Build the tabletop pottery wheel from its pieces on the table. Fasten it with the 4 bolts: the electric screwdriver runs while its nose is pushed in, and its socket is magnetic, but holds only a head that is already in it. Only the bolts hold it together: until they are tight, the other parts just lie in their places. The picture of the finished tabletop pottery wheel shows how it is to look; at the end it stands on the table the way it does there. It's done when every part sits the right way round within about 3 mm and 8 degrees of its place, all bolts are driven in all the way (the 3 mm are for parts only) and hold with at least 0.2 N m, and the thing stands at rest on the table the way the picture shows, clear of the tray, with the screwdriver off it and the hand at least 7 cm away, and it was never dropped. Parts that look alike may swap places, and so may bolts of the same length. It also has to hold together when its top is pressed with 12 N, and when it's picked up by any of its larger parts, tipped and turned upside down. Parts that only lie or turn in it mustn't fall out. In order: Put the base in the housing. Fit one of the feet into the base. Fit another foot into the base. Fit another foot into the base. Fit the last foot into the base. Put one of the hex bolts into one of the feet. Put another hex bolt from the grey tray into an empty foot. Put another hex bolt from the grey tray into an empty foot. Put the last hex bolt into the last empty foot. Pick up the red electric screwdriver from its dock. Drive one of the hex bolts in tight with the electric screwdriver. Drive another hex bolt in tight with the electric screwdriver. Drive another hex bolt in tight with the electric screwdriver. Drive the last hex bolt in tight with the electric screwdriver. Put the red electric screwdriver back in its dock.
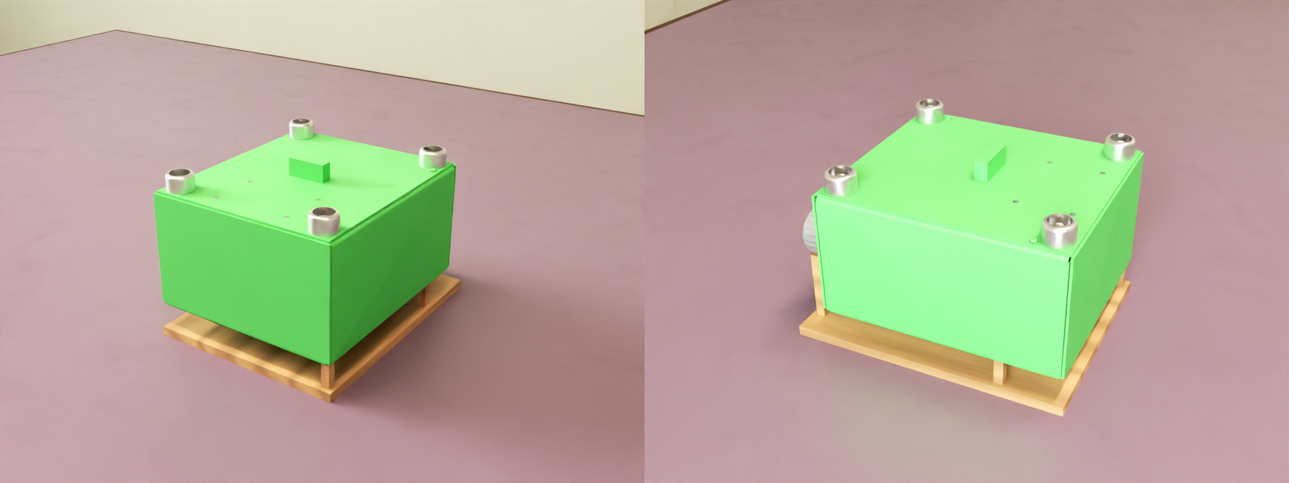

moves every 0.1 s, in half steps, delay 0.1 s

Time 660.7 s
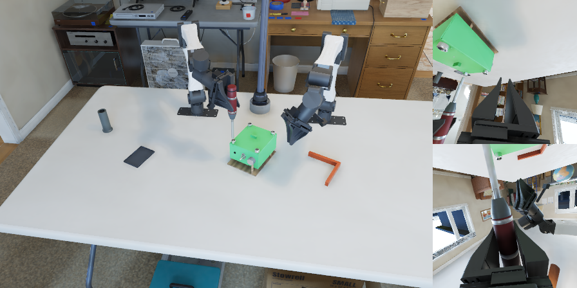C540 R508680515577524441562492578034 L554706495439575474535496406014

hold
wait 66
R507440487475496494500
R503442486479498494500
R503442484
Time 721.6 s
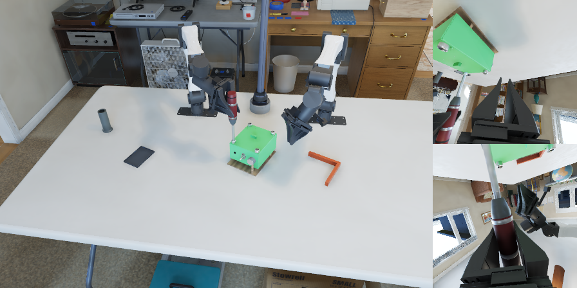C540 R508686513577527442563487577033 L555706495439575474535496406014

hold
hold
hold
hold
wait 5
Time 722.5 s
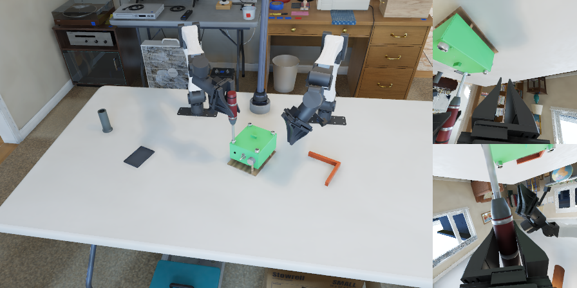C540 R508686513577527442563487577033 L555706495439575474535496406014

hold
hold
hold
hold
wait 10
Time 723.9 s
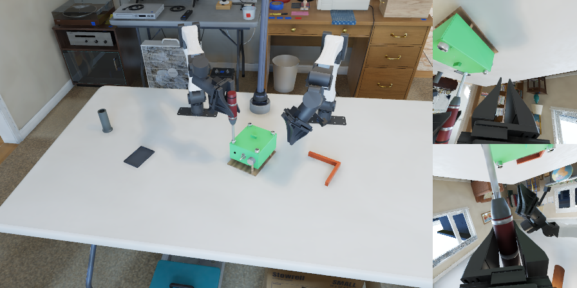C540 R508686513577527442563487577033 L555706495439575474535496406014

hold
hold
R488642551
hold
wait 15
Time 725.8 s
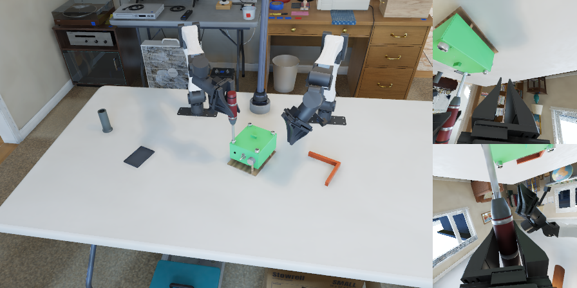C540 R508686513577527442563487577033 L555706495439575474535496406014

hold
hold
hold
hold
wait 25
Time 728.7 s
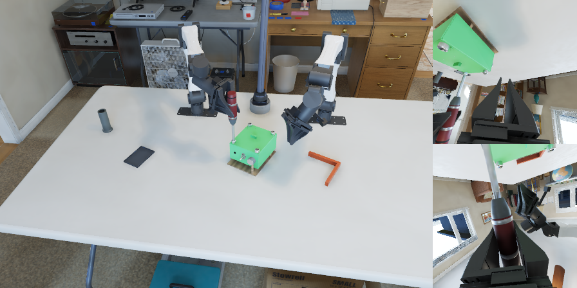C540 R508686513577527442563487577033 L555706495439575474535496406014

hold
hold
hold
hold
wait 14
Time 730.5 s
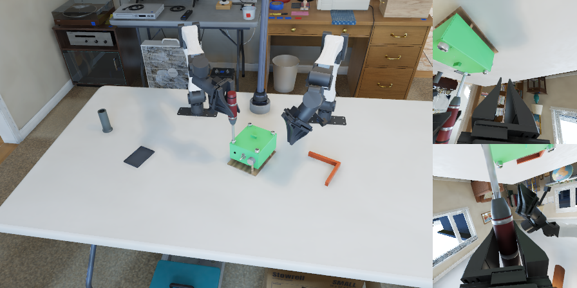C540 R508686513577527442563487577033 L555706495439575474535496406014

hold
hold
hold
hold
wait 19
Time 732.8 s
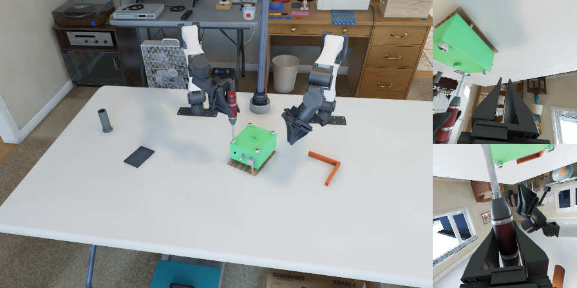C540 R508686513577527442563487577033 L555706495439575474535496406014

R489624543559504508500
R492588525542504505500
R497554512528500502500
R498522504514498501500
R502494498500494500500
R503464490488492499500
R505438486476492498500
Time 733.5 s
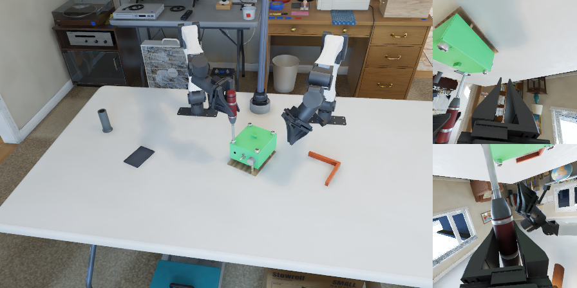C540 R508684513578525443562487578033 L555706495439575474535496406014

R505418486470494496500
R505404488464496495500
R503396490460496495500
R503390492458496495500
R504388496
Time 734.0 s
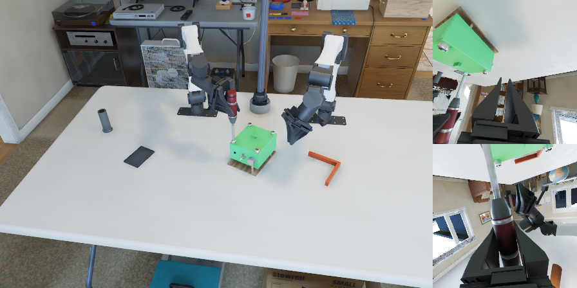C540 R508683514579524444560488579033 L555706495439575474535496406014

R502388498
R500392504460498495500
R506402500464498497500
R515412491474498496500
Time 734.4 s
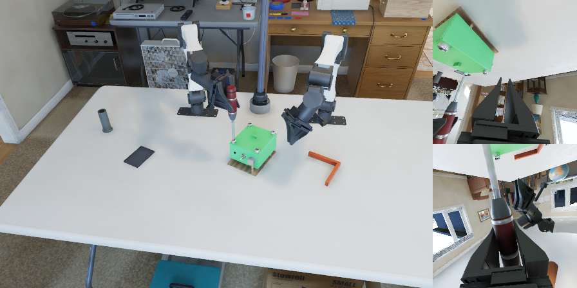C540 R508679515580522443559490580033 L555706495439575474535496406014

R534422473478498496500
R567430453478492496500
R591438435477490494500
R601444428477488494500
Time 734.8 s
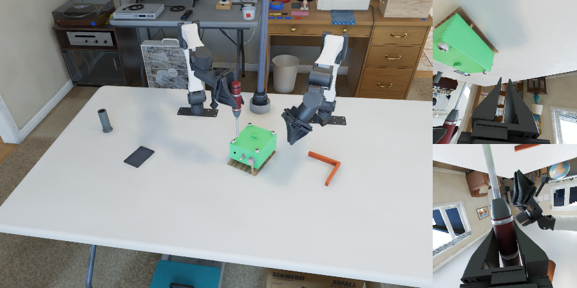C540 R514674511580521444558492581033 L555706495439575474535496406014

R593446433477490494500
R576448444477492494500
R555452458479494492500
R534456467481496491500
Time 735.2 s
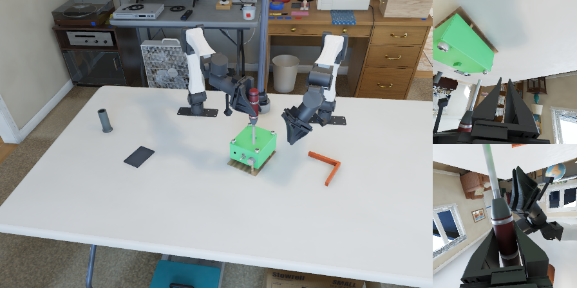C540 R528677502583522448554492583033 L555706495439575474535496406014

R520456476
R513448481
R511438485477498492500
hold
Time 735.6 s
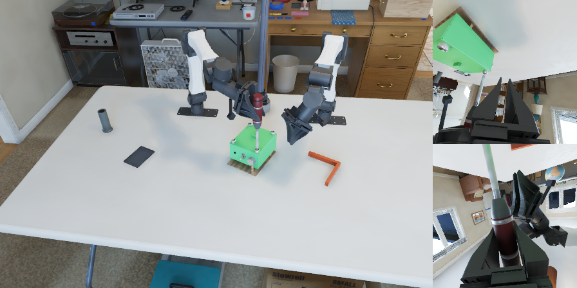C540 R530680500583523449554490584033 L555706495439575474535496406014

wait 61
R507446489479498492500
R503460490483498493500
R503470490487498493500
R507474491487498493500
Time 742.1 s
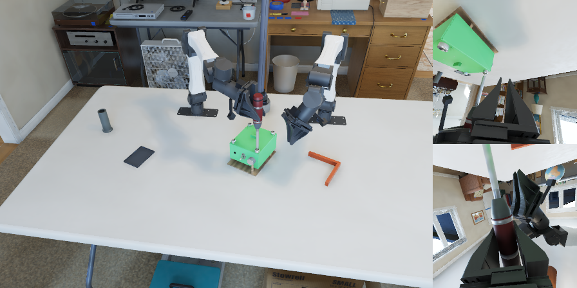C540 R529680500583523449554490584033 L555706495439575474535496406014

R507472491
R505468488
R503466492486498495500
R502460498488498495500
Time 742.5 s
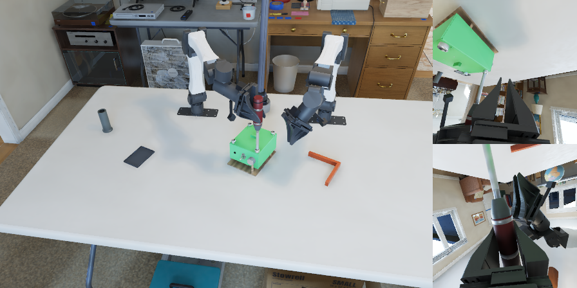C540 R530682499583524449554489583033 L555706495439575474535496406014

R502458502
R504460500
R506466496489500493500
R508472493491500493500
R506474494
R502466498488498495500
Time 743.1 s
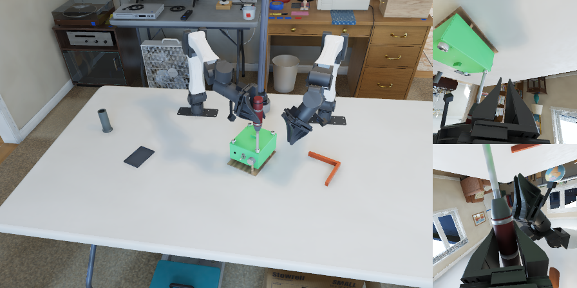C540 R529682499582524449555489583033 L555706495439575474535496406014

R500462502486498497500
R498462504486498499500
R500466500
R506474496490498497500
R505476492492498495500
R505478490
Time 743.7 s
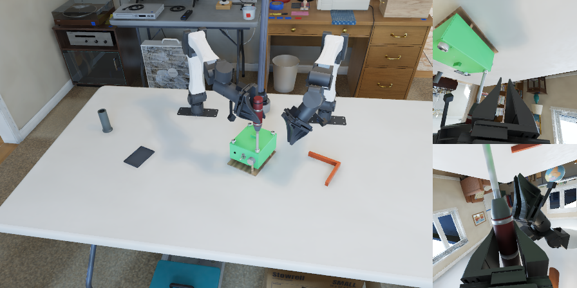C540 R530682499583524449554489583033 L555706495439575474535496406014

hold
hold
hold
R505476492
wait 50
R505484492494498496500
R502500494500498500500
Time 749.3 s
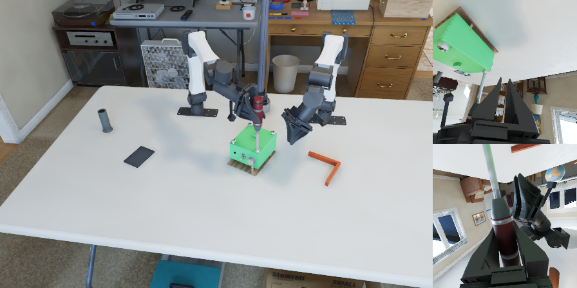C540 R530682499583524449555489583033 L555706495439575474535496406014

R500524500510498503500
R497556508521498508500
R491588517533500512500
R486618523545500517500
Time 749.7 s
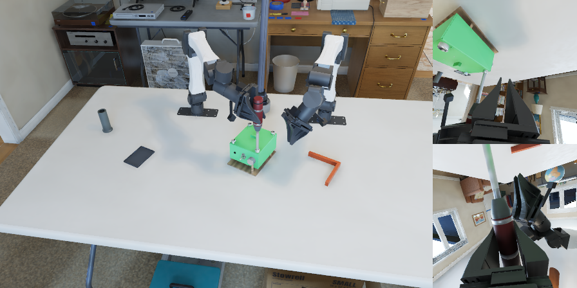C540 R529683499582525449555489583033 L555706495439575474535496406014

R482642533556502520500
R479662542562502521500
R478670550566504523500
R478672550566504523500
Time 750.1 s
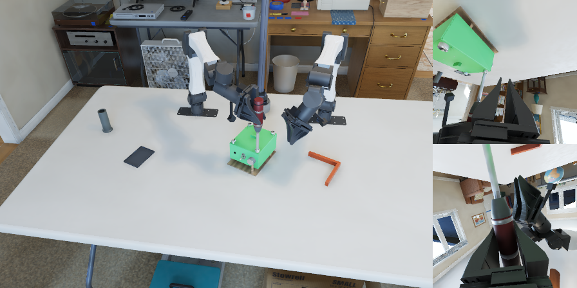C540 R529684499582527450555488583033 L555706495439575474535496406014

hold
hold
R478668550
hold
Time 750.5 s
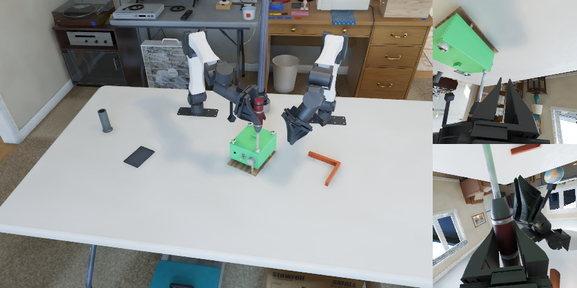C540 R529685499582527450555488583033 L555706495439575474535496406014

hold
R478668550
hold
R478668550
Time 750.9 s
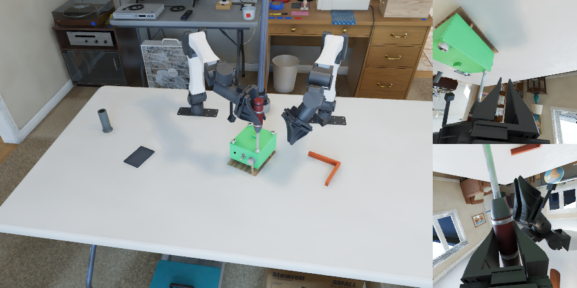C540 R529685499582527450555488583033 L555706495439575474535496406014

hold
R476668550566504523500
hold
hold
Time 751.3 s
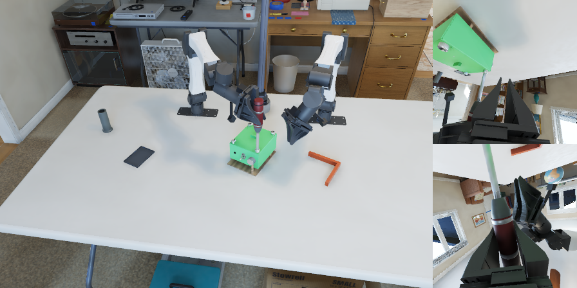C540 R529685499582528450555488583033 L555706495439575474535496406014

hold
R480666550
hold
R478666550
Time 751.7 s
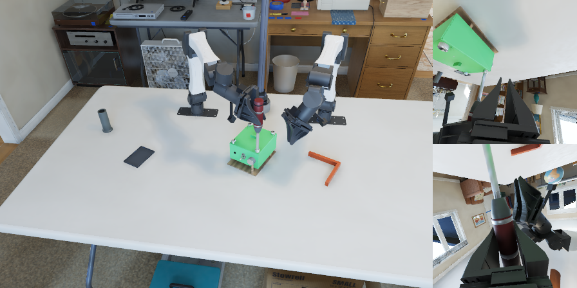C540 R530685499582528450554488583033 L555706495439575474535496406014

hold
hold
hold
hold
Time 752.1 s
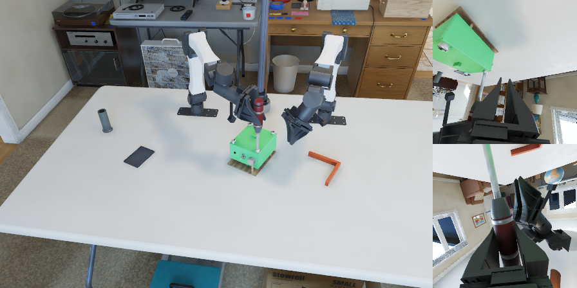C540 R530685499582528450554488583033 L555706495439575474535496406014

hold
hold
R478666552
hold
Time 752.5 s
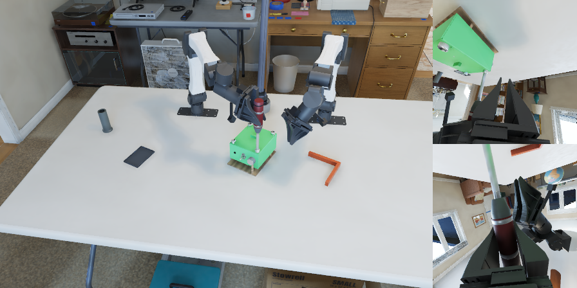C540 R530685499582528450554488583033 L555706495439575474535496406014

hold
hold
hold
R478664552
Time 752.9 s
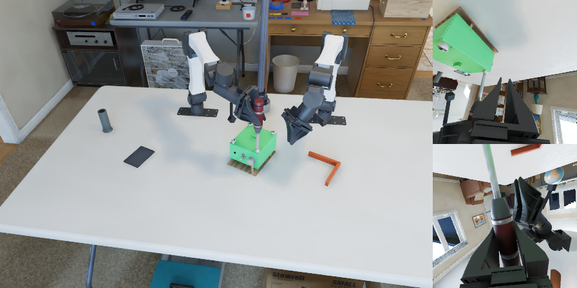C540 R530685499582528450554488583033 L555706495439575474535496406014

hold
hold
hold
hold
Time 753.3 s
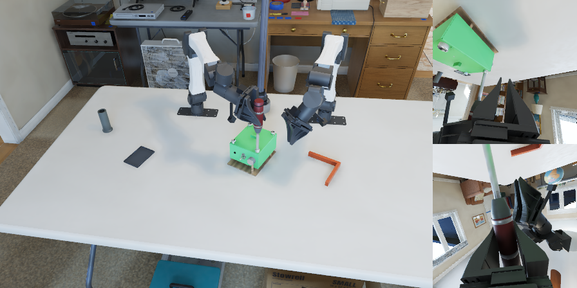C540 R530685499582528450554487583033 L555706495439575474535496406014

hold
R476664552
hold
hold
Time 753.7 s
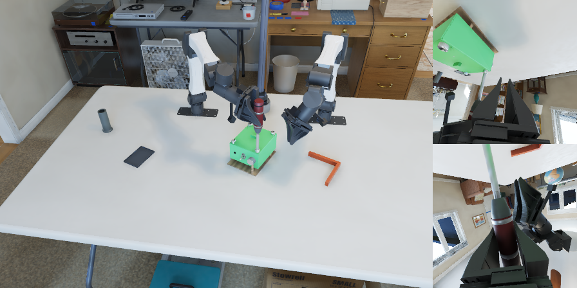C540 R529685499582528450555488583033 L555706495439575474535496406014

hold
hold
hold
hold
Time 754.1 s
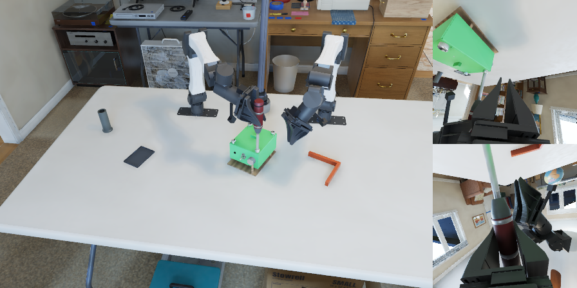C540 R530686499582528450554487583033 L555706495439575474535496406014

hold
hold
hold
R478662554
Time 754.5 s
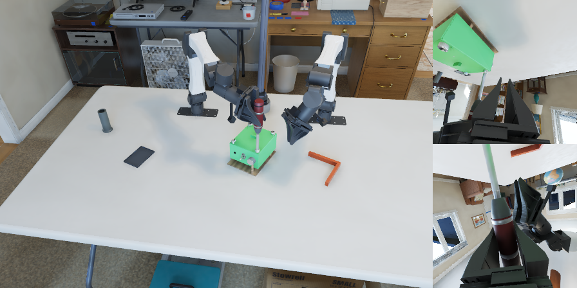C540 R530686499582528451554488583033 L555706495439575474535496406014

hold
R474662550
R474662548
R478662550
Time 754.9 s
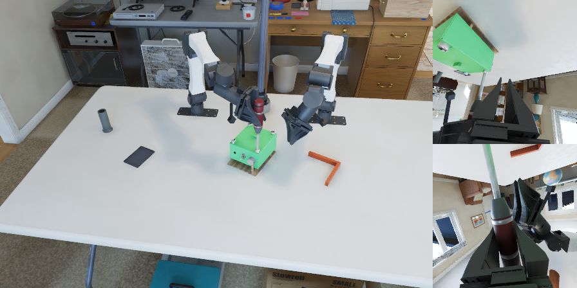C540 R530686499582528451554488583033 L555706495439575474535496406014

hold
R476662548
hold
hold
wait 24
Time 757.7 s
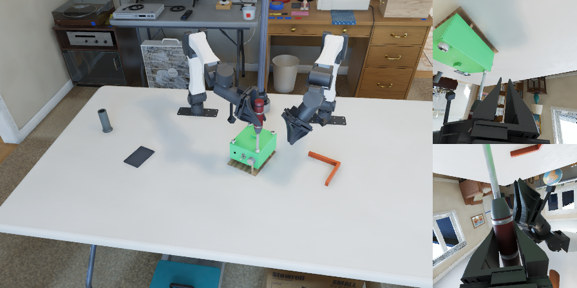C540 R530686499583528451554488584033 L555706495439575474535496406014

hold
hold
hold
hold
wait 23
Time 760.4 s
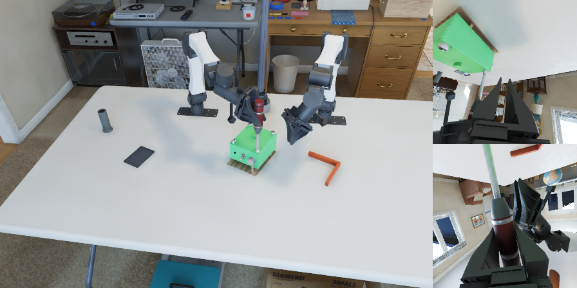C540 R530686499583528451554488584033 L555705495439575474535496406014

hold
hold
hold
hold
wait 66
